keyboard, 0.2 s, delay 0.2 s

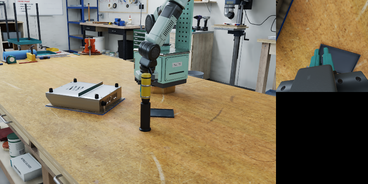R 35 384 1218, -7 98 19, 93 0 37, 11. Camera 1217, 0 29 96, 100 -1 0

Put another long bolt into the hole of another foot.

> d2 f11 s1 e1
